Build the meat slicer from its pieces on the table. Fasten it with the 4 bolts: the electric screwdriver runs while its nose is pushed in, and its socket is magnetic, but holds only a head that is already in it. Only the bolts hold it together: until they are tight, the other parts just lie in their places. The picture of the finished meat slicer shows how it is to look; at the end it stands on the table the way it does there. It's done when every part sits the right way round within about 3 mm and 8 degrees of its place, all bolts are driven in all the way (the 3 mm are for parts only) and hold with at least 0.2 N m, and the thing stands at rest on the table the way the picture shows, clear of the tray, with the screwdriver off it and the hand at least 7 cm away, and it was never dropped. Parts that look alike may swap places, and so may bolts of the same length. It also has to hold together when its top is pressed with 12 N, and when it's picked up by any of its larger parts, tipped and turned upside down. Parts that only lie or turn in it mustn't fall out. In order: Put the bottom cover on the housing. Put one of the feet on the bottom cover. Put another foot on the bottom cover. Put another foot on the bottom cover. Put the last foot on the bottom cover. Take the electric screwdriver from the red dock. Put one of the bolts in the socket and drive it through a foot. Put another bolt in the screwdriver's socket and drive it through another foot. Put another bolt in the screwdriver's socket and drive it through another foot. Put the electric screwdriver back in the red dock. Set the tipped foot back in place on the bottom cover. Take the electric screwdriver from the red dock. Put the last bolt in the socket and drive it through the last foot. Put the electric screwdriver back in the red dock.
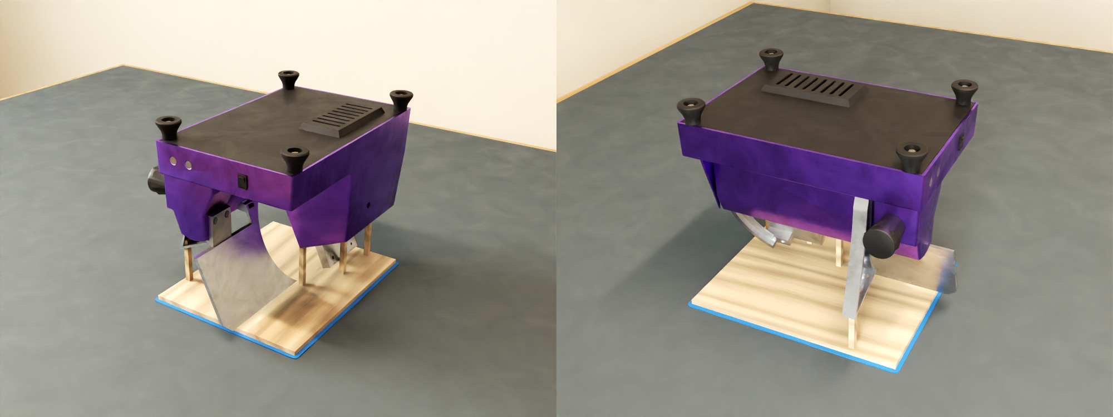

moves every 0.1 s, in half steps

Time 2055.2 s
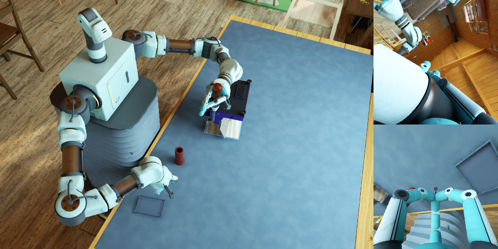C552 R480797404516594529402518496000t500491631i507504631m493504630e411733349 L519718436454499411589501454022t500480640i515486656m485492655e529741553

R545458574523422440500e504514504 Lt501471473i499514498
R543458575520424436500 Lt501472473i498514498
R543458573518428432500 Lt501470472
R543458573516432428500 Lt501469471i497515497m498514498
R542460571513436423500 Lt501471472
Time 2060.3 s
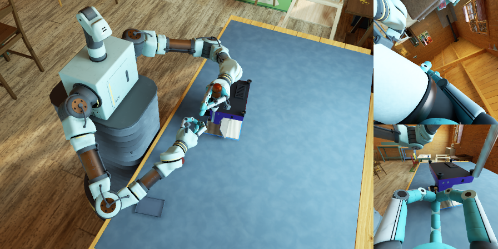C552 R514767460547511588574550454000t500491631i507504631m493504630e430769368 L519718436454499411589501454021t500481641i512488655m482491656e529741553

Lt501471473i499513498m502516497
Lt501473475m503516497
Lt501473475m503516496
Lt501472474m502516497
R504498500 Lt501470473i499513498m502516496
R512496495 Lt501470473m501516497
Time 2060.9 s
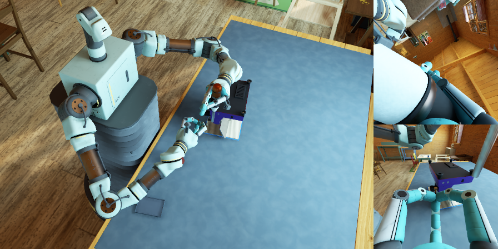C552 R515767460547511588574550454000t500491631i507504631m493504630e430769368 L519718436454499411589501454019t500481641i512488655m486492655e529741553

R527494488 Lt501471473
R542492478 Lt501473474
R554490471 Lt501472473i500513498
R559490467 Lt501472474
R551490469 Lt501474476
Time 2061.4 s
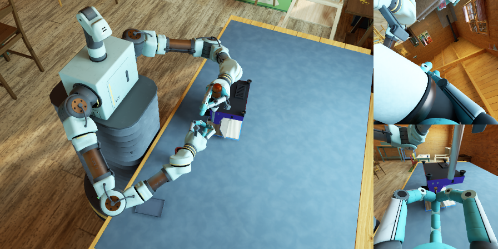C552 R523766456547512588574550454000t500491631i507504631m493504630e434769370 L519718436454499411589501454020t500480640i511489655m484492656e529741553

R538492477 Lt501473474i500513499m502516496
R523494486 Lt501470472
Lt501470473i500513499
Lt501472473i499513498m500515497
Lt501474475i499513498m499514498
